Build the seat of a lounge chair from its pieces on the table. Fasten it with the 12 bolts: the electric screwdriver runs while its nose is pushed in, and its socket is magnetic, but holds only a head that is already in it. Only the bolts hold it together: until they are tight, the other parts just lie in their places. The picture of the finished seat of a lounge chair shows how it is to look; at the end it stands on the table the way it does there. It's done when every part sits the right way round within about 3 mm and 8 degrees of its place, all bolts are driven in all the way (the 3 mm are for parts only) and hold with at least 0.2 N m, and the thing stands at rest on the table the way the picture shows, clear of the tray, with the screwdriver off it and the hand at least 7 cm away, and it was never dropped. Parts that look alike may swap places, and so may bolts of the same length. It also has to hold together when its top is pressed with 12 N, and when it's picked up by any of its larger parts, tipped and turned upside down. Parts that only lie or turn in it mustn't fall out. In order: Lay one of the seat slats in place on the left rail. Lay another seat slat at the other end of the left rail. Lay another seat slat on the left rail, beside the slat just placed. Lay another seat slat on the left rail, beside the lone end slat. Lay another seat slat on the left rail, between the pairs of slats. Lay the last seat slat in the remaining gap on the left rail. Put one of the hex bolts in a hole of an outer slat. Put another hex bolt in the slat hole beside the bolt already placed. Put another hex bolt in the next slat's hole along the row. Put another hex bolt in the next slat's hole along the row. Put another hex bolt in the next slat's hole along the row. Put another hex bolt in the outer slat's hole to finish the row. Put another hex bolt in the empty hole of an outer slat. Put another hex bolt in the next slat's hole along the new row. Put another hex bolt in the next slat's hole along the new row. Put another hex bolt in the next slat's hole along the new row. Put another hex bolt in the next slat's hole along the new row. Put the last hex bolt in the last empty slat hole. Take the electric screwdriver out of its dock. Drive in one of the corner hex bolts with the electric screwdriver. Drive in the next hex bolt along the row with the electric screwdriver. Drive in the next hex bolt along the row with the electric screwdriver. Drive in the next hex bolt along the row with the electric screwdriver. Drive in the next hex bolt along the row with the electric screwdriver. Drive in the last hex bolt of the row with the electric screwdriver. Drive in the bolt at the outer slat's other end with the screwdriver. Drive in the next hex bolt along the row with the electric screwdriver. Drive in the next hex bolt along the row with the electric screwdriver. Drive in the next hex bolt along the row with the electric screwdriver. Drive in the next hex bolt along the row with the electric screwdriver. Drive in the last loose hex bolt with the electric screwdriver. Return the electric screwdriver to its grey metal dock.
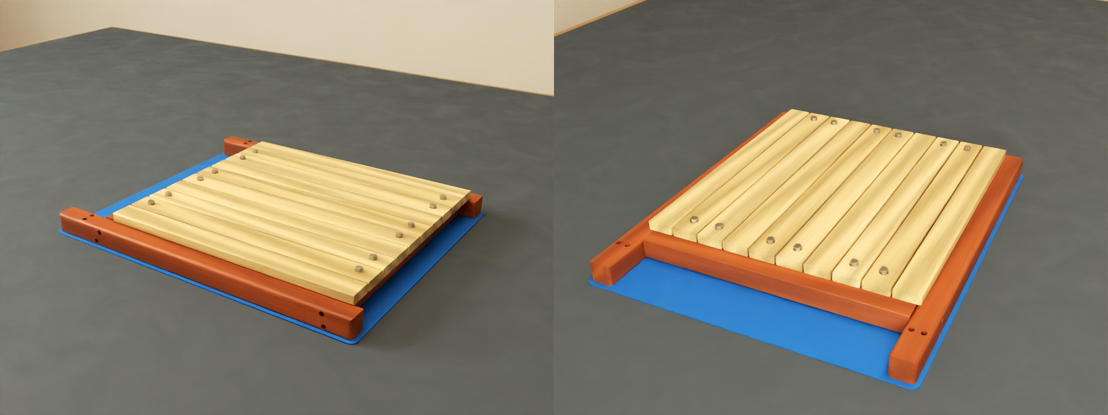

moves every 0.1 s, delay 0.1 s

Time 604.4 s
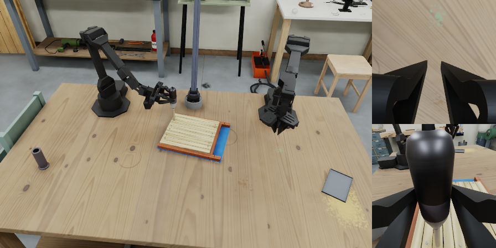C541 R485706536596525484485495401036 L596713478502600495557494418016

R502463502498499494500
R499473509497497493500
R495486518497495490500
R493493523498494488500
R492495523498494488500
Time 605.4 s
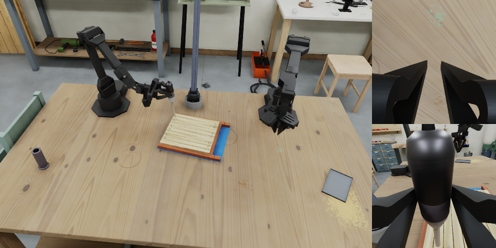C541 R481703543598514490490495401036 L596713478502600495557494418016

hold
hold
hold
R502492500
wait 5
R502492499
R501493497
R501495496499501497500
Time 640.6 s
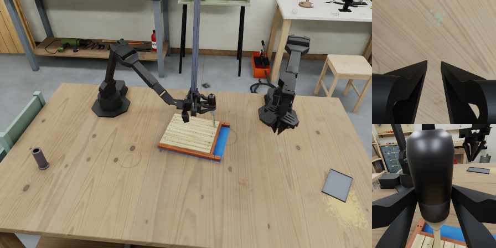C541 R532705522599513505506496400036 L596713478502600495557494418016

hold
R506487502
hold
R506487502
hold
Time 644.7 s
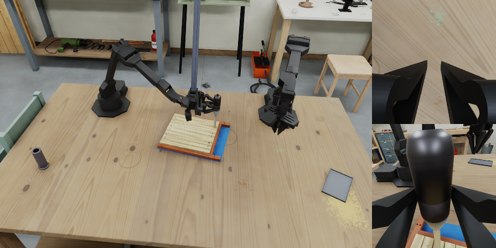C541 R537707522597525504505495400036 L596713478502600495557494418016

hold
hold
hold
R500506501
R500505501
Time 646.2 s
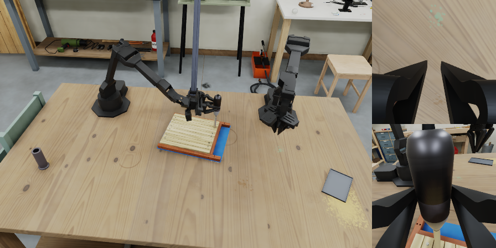C541 R537707522597525504506496400036 L596713478502600495557494418016

hold
hold
hold
hold
R499504501
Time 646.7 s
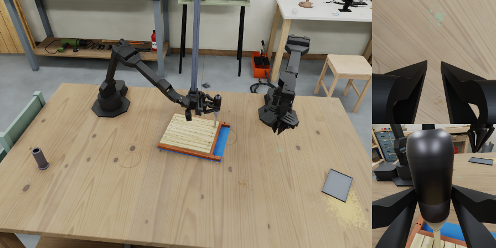C541 R537708522596526504506495400036 L596713478502600495557494418016

R499504501500500502500
hold
R499505501
R499505501
R499506501
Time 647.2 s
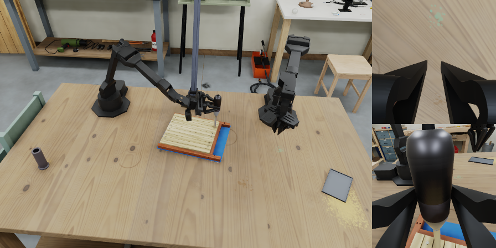C541 R537708522596526504506495400036 L596713478502600495557494418016

R498507502
R498508502501500502500
R497509502
R497510503501500503500
hold
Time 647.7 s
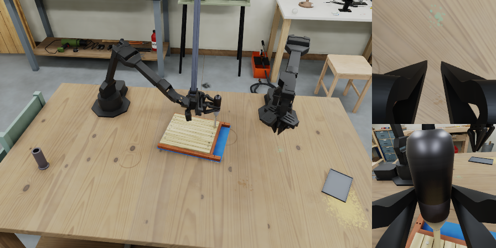C541 R537708522596526504506495400036 L596713478502600495557494418016

R498510503
R498510503
hold
R498510503
R498511503
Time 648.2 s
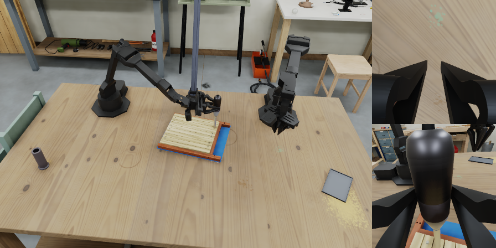C541 R537708522596527504506495400036 L596713478502600495557494418016

hold
hold
hold
hold
R497510503
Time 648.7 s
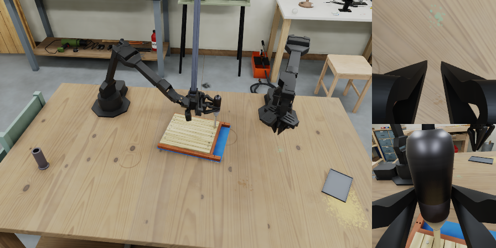C541 R537708522596527504505496400036 L596713478502600495557494418016

hold
R497510503
hold
hold
hold
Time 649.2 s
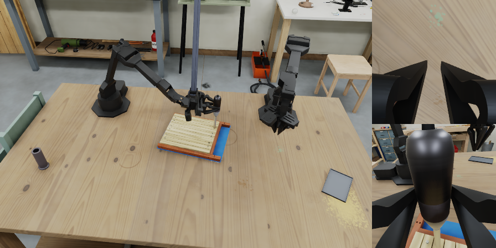C541 R537708522596527504505496400036 L596713478502600495557494418016

hold
hold
R497511503
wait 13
R498507503500500502500
R499487501499500498500
R500467499498500493500
R500455497497500491500
R501450496
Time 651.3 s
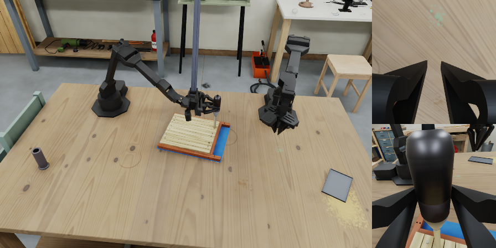C541 R537708522596526504505496400036 L596713478502600495557494418016

R500445496497501491500
R498442495
R494446492497502490500
R489459487498502490500
R482475477499504489500
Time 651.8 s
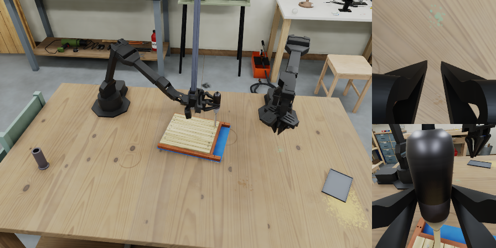C541 R537702521597524503505495400036 L596713478502600495557494418016

R477487469500505488500
R478487469500506488500
R482485474500505489500
R489486484
R496486493500501494500
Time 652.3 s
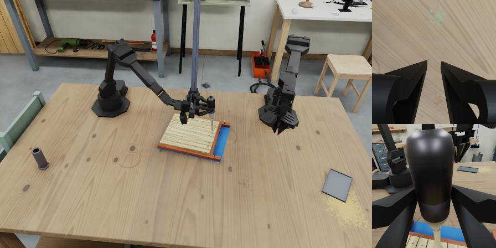C541 R529703512599514497498495400036 L596713478502600495557494418016

R499485498
R500485499
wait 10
R501486501
R502487503499499496500
R503489504
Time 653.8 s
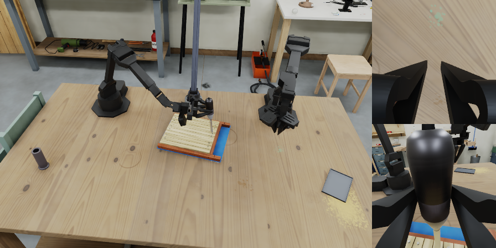C541 R528703511599513497498496400036 L596713478502600495557494418016

R503490505
R503491504
hold
R504488502
hold
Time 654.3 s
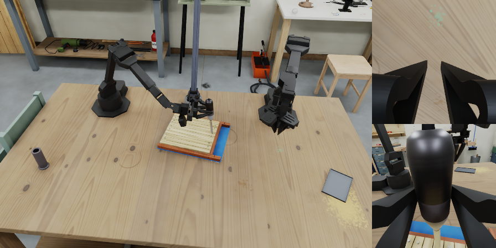C541 R529705511599513497498496400036 L596713478502600495557494418016

R505485501
R506485501
R506486501
R506486502
hold
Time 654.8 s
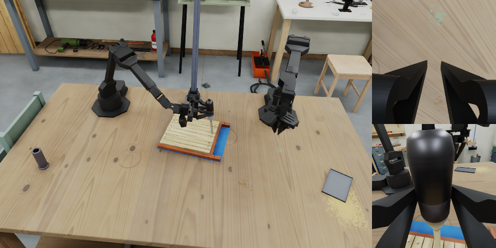C541 R529705511599513497498496400036 L596713478502600495557494418016

hold
R506486503
hold
R506486503
R506486502
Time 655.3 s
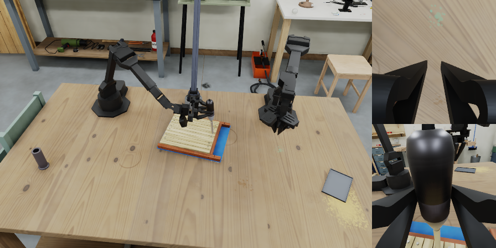C541 R529706511599513497498496400036 L596713478502600495557494418016

R506484502498500497500
R507485502
R509485502499499500500
R512486502499499502500
R514487502498499504500
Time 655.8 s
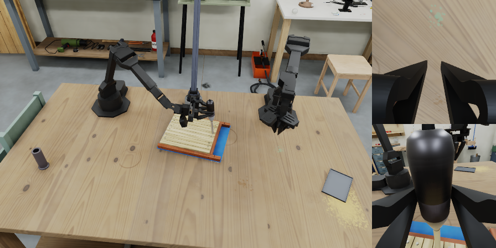C541 R530706511599514497497497400036 L596713478502600495557494418016

R514487503498499505500
R514487503498499505500
R513487502498500504500
R511487502
hold
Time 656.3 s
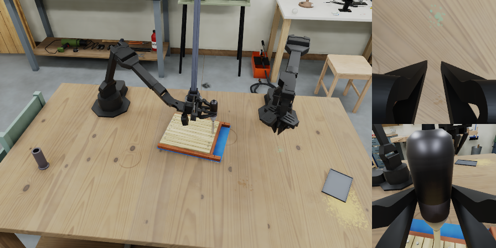C541 R533706510597524496497497400036 L596713478502600495557494418016

R507486503498499498500
hold
hold
hold
hold
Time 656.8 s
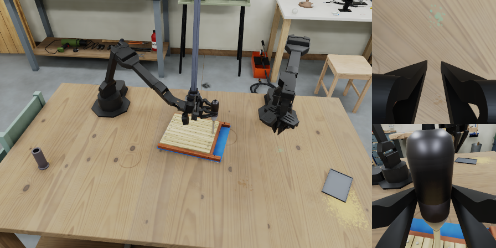C541 R534706510597525496497496400036 L596713478502600495557494418016

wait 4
R504493503498499498500
R501502504499499500500
R500509504499499501500
R499512504499499502500
R499513504
R499511503
hold
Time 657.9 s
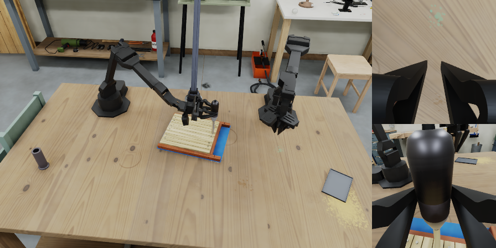C541 R534707510597525496497496400036 L596713478502600495557494418016

R499510503501499502500
hold
hold
hold
hold
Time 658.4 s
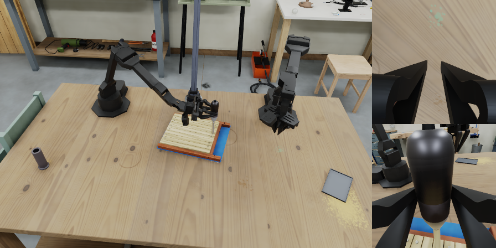C541 R534707510597525497498495400036 L596713478502600495557494418016

hold
hold
R500510502
hold
R501509502
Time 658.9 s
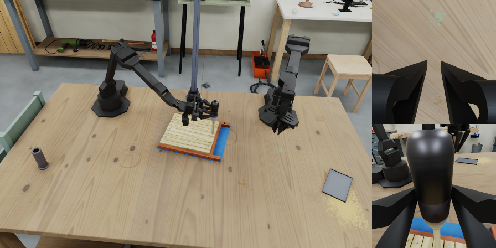C541 R534707510597525497498495400036 L596713478502600495557494418016

R501507502
R502506502
R502505501500500502500
hold
hold
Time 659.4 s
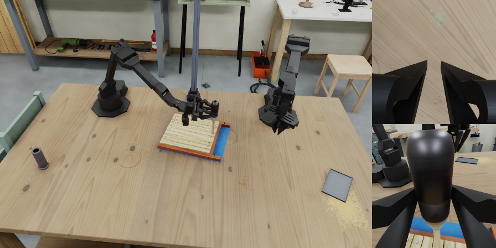C541 R534707510597525497498496400036 L596713478502600495557494418016

R501505502
hold
R501505502500500502500
hold
hold
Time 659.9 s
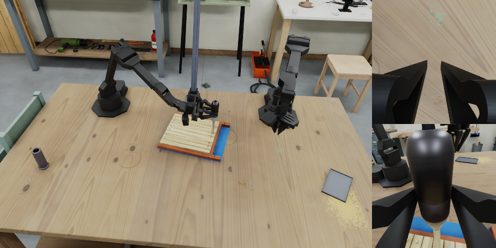C541 R534708510597526497498495400036 L596713478502600495557494418016

R501506501
hold
hold
hold
hold
